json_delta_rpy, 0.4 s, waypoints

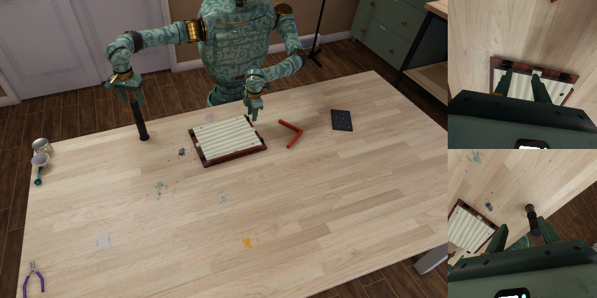R 477 -591 268, 0 0 -100, -51 -86 0, 62. L 521 -75 75, 0 -1 -100, 100 3 0, 40. Base. Camera 1498 -536 1030, -64 20 -74, 32 95 -1

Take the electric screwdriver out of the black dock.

{"right": {"position": {"x": -1.5, "y": -0.4, "z": 0.2}, "rotation": {"roll": 0.0, "pitch": -0.2, "yaw": 0.0}}, "left": {"position": {"x": -1.2, "y": -0.5, "z": 0.6}, "rotation": {"roll": 0.0, "pitch": -0.2, "yaw": 0.0}}, "base": {"forward": -53.0, "left": -1.0, "turn_left": 0.0}}
